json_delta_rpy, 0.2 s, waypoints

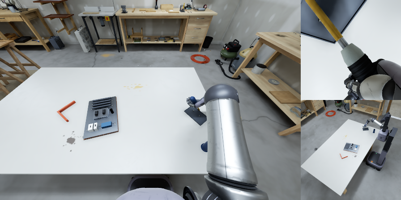R 582 -265 881, 77 56 -29, -60 49 -64, 0, tips 14 55 98, 17 60 105, 4 31 101, -10 46 101. Base. Head 0 50. Camera 129 -2 1409, 65 0 -76, 0 -100 0

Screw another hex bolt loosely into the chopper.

{"arm": {"position": {"x": -28.6, "y": 25.6, "z": -9.9}, "rotation": {"roll": -12.3, "pitch": -4.6, "yaw": 15.9}, "thumb": {"thumb_x": 1.2, "thumb_y": 10.6, "thumb_z": -6.3}, "index": {"index_x": -0.2, "index_y": -7.9, "index_z": -2.0}, "middle": {"middle_x": 0.0, "middle_y": -1.9, "middle_z": -0.9}, "ring": {"ring_x": 0.0, "ring_y": -1.9, "ring_z": -0.8}}, "base": {"forward": 0.0, "left": -0.9, "turn_left": 0.0}}
